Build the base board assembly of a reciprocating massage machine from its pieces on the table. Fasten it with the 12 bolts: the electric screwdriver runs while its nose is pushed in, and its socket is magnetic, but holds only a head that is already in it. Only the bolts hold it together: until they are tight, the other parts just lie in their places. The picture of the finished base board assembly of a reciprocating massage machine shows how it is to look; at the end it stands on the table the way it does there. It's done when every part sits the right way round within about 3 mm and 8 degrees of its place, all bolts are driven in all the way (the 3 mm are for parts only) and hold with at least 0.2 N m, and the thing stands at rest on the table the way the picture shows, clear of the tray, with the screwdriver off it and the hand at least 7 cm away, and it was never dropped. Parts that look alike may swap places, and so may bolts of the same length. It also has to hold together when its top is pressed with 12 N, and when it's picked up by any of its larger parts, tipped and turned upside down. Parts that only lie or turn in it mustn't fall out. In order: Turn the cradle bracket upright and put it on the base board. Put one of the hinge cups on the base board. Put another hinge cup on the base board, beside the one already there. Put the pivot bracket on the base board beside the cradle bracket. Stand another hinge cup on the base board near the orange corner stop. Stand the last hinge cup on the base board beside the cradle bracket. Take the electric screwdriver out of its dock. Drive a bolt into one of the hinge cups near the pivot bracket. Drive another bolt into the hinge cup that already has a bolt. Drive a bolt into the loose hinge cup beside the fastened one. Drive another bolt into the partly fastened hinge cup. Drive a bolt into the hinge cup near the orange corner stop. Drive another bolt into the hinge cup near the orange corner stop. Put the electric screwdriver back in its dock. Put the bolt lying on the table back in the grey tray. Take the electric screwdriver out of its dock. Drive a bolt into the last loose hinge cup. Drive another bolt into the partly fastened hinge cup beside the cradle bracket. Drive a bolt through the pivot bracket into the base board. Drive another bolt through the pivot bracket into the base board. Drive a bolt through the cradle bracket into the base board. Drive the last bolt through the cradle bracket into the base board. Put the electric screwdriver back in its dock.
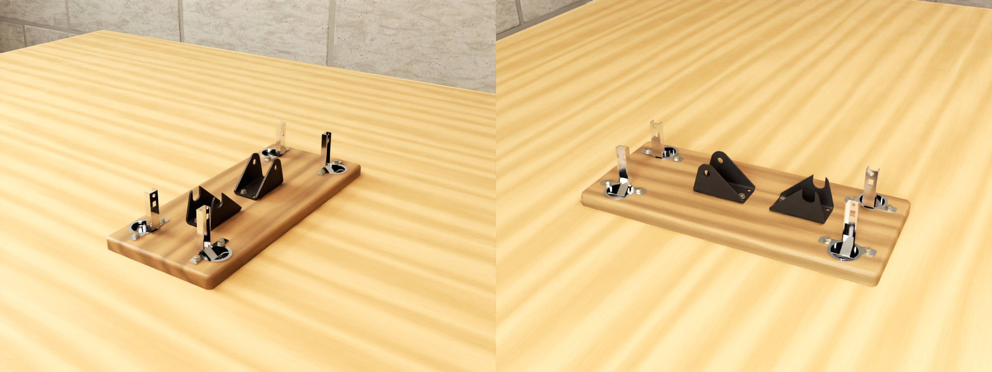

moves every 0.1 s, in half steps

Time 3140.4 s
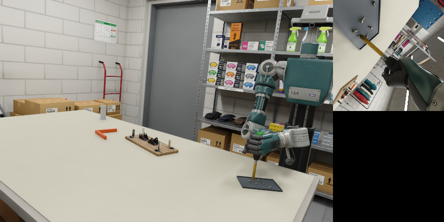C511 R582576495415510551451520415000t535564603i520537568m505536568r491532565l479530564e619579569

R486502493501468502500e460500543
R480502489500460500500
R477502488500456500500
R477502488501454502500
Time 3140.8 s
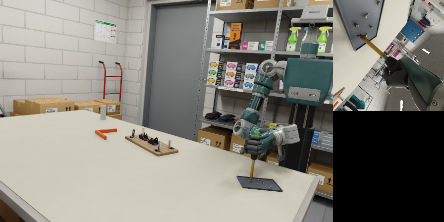C511 R578576492404511526477519405000t535564603i520537568m506536568r491532565l479530564e610578579

R479500487502454504500
R481500486499454503500l499509484
R483500485499454503500
R486500487501454502500
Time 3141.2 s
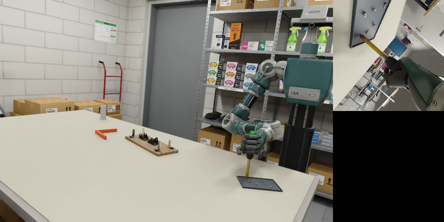C511 R573576487401510492510519402000t535564603i520537568m506536568r491531565l479530564e598574592

R487502486501454502500r498509486
R488502488501456502500
R488502492501462502500
R490500496501472502500e456462530
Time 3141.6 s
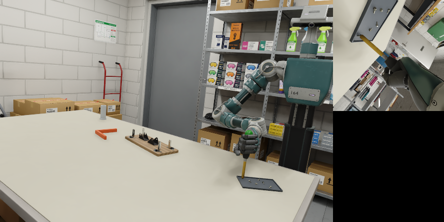C511 R571576483408510462539519410000t535564603i520537568m505536568r490531565l479530563e585565602

R491500499499484503500
R494500502r499509486
R496500506501498502500
hold
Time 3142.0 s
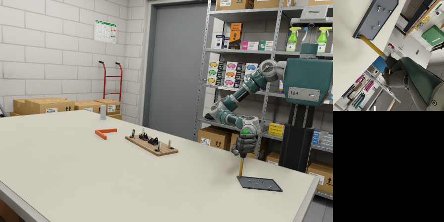C511 R569576483411510456545519413000t535564603i520537568m505536568r491531565l479530563e582562605

R499498503l500510484
R501494502
R502490499
R506484493503498503500
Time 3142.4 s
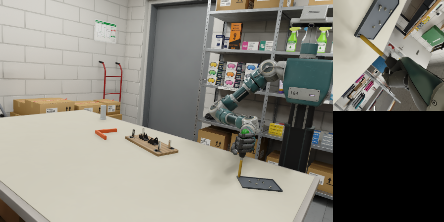C511 R568575484411509456545519413000t535564603i520537568m506536568r491532565l479530564e581561605

R509476485511498506500
R512474473521496508500
R517484458533492510500
R521500448541492511500r499509486
